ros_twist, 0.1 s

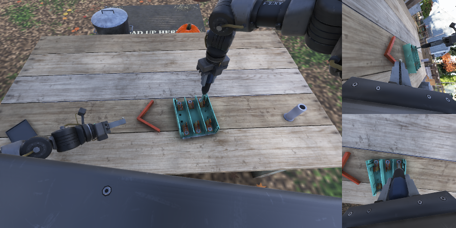R 588 -93 182, 0 0 -100, 50 -87 0, 33. L 393 255 95, 62 -67 -41, -22 -64 73, 3. Base. Head 7 60. Camera 115 9 693, 50 6 -87, 12 -99 0

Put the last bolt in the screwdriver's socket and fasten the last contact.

right_twist: {linear: {x: 0.000, y: 0.000, z: 0.000}, angular: {x: 0.00, y: 0.00, z: 0.00}}
right_gripper: {position: 0.000}
left_twist: {linear: {x: 0.016, y: -0.086, z: 0.004}, angular: {x: 0.36, y: -0.65, z: -0.31}}
left_gripper: {position: 0.000}
cmd_vel: {linear: {x: 0.000, y: 0.000}, angular: {z: 0.00}}
head: {pan: 0.00, tilt: 0.00}
